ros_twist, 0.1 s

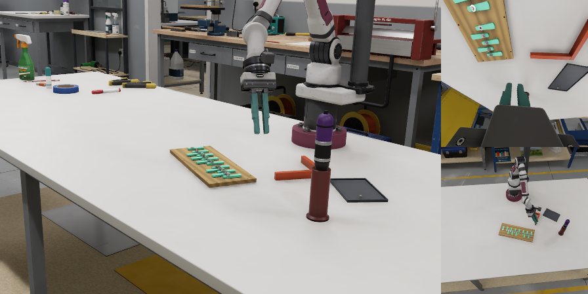R 418 147 896, 25 39 -89, -85 52 0, 11. Camera 1346 1030 1213, -64 -71 -27, -75 66 2

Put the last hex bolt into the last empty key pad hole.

twist: {linear: {x: -0.047, y: 0.105, z: 0.022}, angular: {x: -0.42, y: 0.24, z: -0.10}}
gripper: {position: 0.011}
